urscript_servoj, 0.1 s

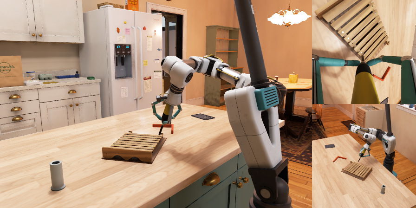R joints 122 22 -86 120 -100 100 -43, 517 6 117, 48 -9 -87, 65 -63 42, 21, tips 0 -17 166, 13 7 166, -16 8 166. Torso joints 156. Base. Camera -236 830 446, 68 -71 -20, -72 -69 -1
servoj([2.1376, 0.3797, -1.5033, 2.0906, -1.7405, 1.7467, -0.7566])
rq_move(225)
set_thumb([0.000, -0.017, 0.166])
set_index([0.013, 0.007, 0.166])
set_middle([-0.016, 0.008, 0.166])
set_torso([0.156])
set_base([0.000, 0.000, 0.0000])

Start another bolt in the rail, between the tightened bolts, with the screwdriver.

servoj([2.1551, 0.3819, -1.4829, 2.0781, -1.7127, 1.7594, -0.7715])
rq_move(247)
set_thumb([0.000, 0.005, 0.151])
set_index([-0.004, -0.003, 0.154])
set_middle([0.010, -0.012, 0.142])
